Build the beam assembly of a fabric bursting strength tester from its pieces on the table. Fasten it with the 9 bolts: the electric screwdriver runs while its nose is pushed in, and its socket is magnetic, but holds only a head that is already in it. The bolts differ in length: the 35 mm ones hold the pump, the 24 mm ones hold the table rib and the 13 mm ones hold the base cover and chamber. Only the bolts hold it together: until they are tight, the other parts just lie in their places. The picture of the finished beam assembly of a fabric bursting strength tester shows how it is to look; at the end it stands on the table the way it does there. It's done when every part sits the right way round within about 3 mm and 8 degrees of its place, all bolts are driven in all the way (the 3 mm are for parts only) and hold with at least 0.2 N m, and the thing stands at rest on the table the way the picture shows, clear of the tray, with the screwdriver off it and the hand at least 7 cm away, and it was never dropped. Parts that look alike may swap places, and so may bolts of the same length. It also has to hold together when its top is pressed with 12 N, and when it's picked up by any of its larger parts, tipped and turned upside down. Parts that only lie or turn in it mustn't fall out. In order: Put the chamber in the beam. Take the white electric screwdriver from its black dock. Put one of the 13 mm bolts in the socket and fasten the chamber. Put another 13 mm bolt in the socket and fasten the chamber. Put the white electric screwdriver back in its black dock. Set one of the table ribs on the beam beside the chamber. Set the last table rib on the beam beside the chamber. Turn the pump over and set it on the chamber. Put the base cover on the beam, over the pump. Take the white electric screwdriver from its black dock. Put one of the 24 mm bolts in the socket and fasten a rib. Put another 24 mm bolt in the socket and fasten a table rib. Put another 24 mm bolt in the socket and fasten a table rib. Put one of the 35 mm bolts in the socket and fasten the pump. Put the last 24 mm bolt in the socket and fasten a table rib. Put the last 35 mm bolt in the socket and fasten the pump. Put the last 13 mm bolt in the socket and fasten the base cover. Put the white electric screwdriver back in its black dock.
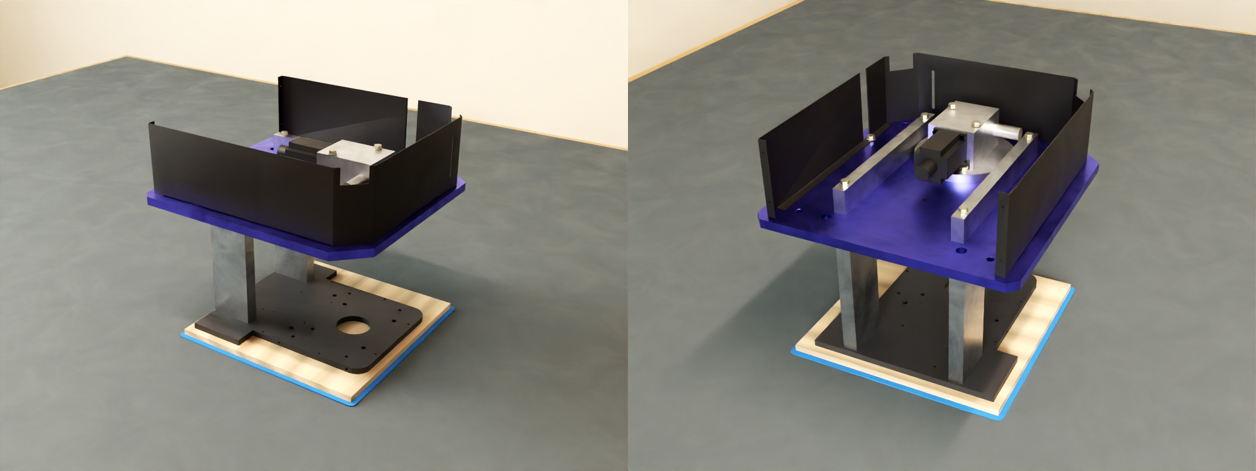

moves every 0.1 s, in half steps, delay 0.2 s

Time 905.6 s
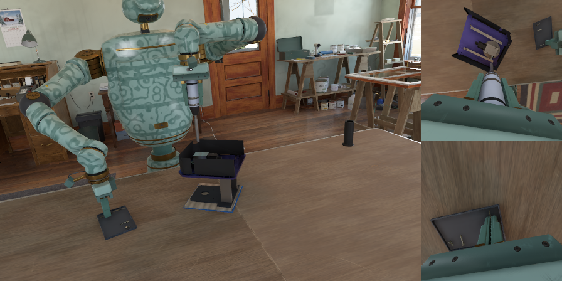C520 R402633457500600500450500587002e349544491 L481555489499600500400499507036e539501535

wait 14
R500498502 L500494502
R500494502 L500490500
R500482502500500498500 L496482502500504500500
R502470504500502494500 L490472504500508500500
R512456508500506484500 L482462506500514500500
R526442512502510474500 L472454508500520498500
R540436524504512462500 L460456512500524498500
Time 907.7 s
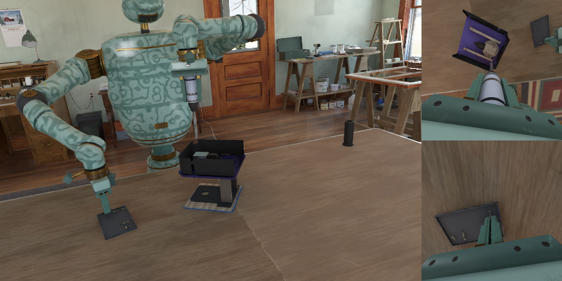C520 R403627458506600499452503588002e344541492 L479550489499600500401499513036e537498534

R554432536506516450500 L450458514500526500500
R562436546508518444500 L444466518500528500500
R568442552510518442500 L440472520500528500500
R576446556510516438500 L440482520500528500500
R578450556512516438500e472522530 L444494518500528502500
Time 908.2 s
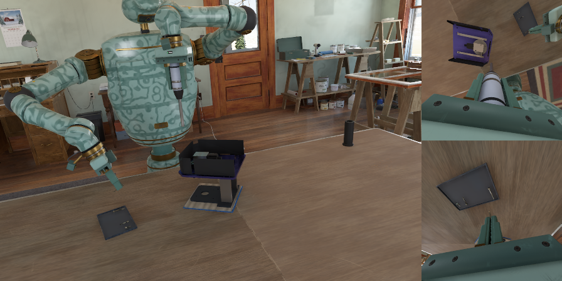C520 R418610468549587501471516594002e331540499 L465540493500600500407500538036e528491531

R578452558516514440500 L454504514500524502500
R576452560516512440500 L466512510500518500500
R576456564518512438500 L478516508500512500500
R576456562518510438500 L488512506500506500500
R572460556518508444500 L496506504500502500500e500514494
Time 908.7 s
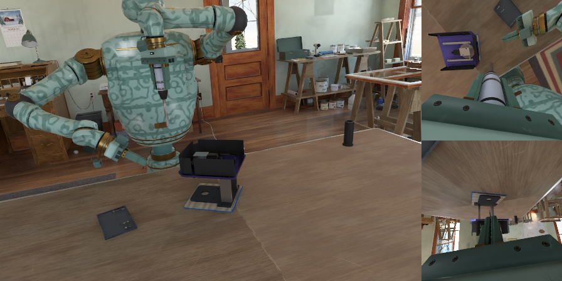C520 R441596486591542502493511599002e326550507 L454542497499600500417500556036e521493526

R562466550516506452500 L500502502
R548474540512504460500 L500500502
R530482528508504472500
R516490518506502484500
hold
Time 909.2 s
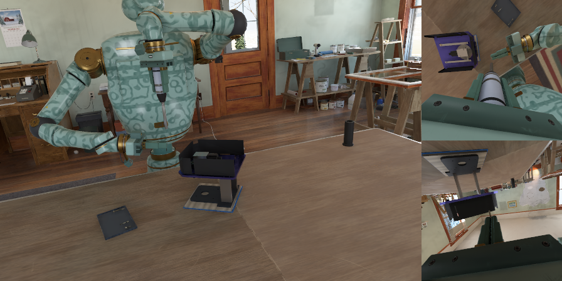C520 R454589496600507501499500600002e333573523 L453544497499600500417499556036e520495525

hold
hold
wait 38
L500502500
L500510498
L500518498
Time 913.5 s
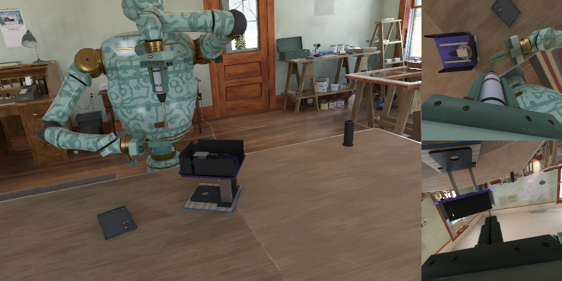C520 R455589497600506501499500600002e334575524 L453544497499600500417499556036e521495525

L502524498
L500524500
L498520500
L498514500
R500498502 L500508502
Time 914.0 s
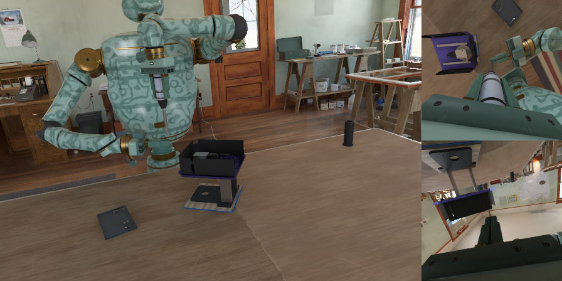C520 R455589497600506501499500600002e334575524 L454550496499600500417499556036e521500524

L500506502
L500504500
L500504500
hold
hold
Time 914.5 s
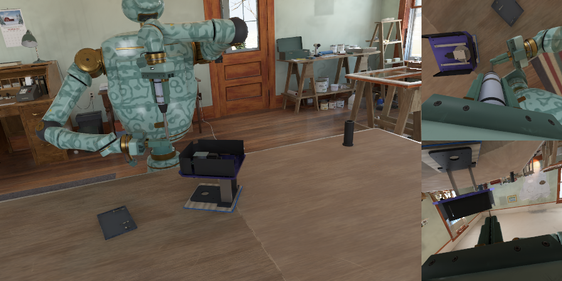C520 R455589497600506501499499600002e334575524 L453553496499600500417499556036e521501524

L500500502
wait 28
L500506502
L500512502
L500512500
L500510500
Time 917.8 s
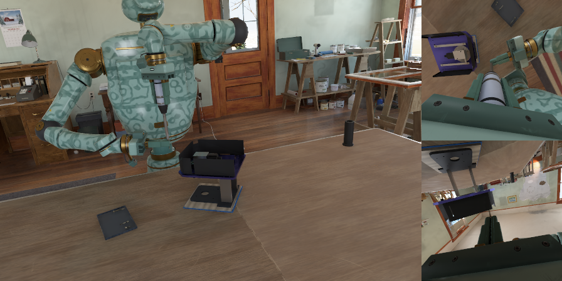C520 R455589497600507501499499600000e334574524 L453554496499600500417499556036e521502524

hold
hold
R502494502 L498504502
hold
L498498502
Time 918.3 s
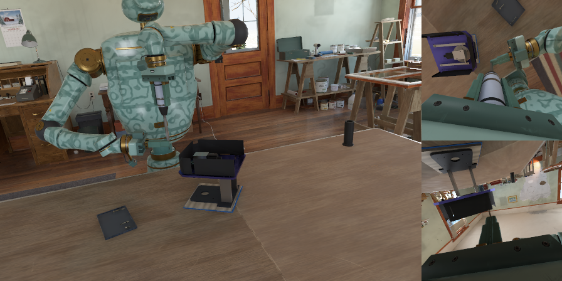C520 R455589497600507501499499600000e334574524 L454555496500600500417500556036e521502524

L500494502
L500494500
R500496500500500498500
hold
R500498502
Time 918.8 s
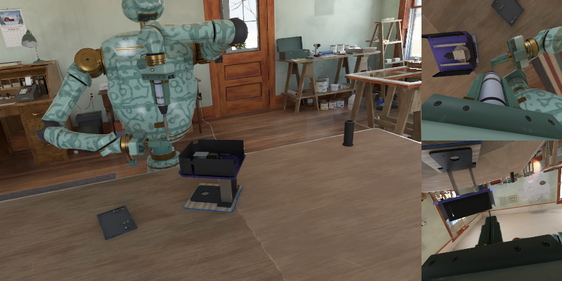C520 R455589497600506501499500600001e334575524 L454554496500600500417499556036e521502524

hold
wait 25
R500498502500500500516
hold
hold
hold
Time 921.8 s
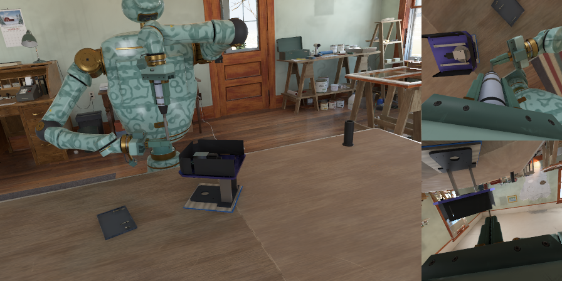C520 R455589497600506501499499600002e334575524 L453554496500600500417499556036e521502524

hold
hold
hold
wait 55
R496500500 L500496502
R490500500 L500492502
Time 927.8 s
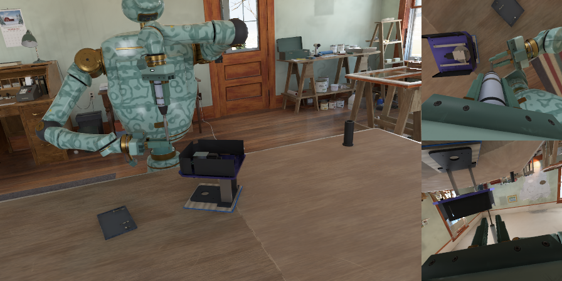C520 R455589497600506501499499600018e334575524 L453554496499600500417499556036e521502524

R480498498498500502500 L500484500
R470494496496500506500 L504474498
R462494484494498518500 L514466492
R456500468492498530503 L524460484
R452510448490496542500e470404432 L534460474
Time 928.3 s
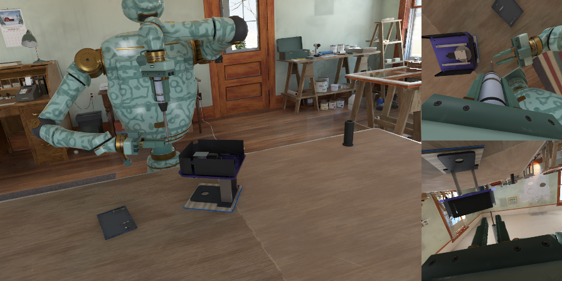C520 R448588495599513501499502600018e328568522 L455549495499600500417499556036e522499525

R450518430486494552495 L540466468
R452530418484494558500 L546472464
R454542414484492562500 L548476462
R456550412486490562500 L550484462
R460554414488488562500 L550494462
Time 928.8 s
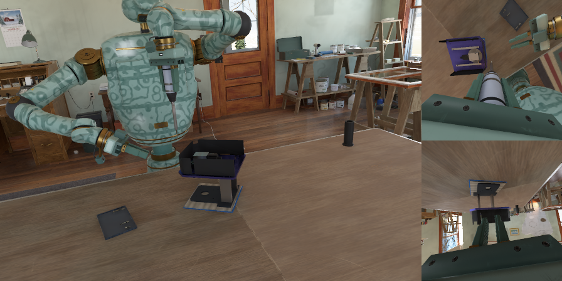C520 R434597473578562501488513598016e327545504 L467541485499600500417499556036e525496527

R460560416488488564500 L548504464
R462564422488486562503 L542514468
R464568430492484560500 L532520476e510530496
R470574440494484560496e606506461 L520524484498500498500
R476572452494486554500 L510522492
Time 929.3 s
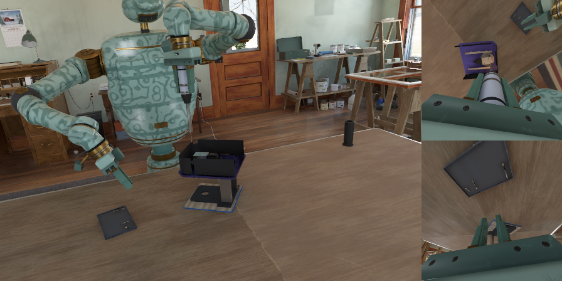C520 R424612453537593501470511595019e346540491 L478544476499600500417499556036e529501528

R482558468494488544500 L502514500
R486554486498492532500 L498514506
R496536492498494518500 L498506500
R500526500500496508500 L500502500
R502514504
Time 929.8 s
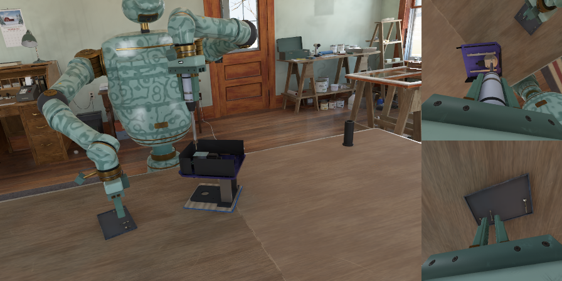C520 R418628443500600500459501591015e368544487 L479549475500600500417500556036e529504527

R504506504 L498498504
L498498502
hold
hold
hold
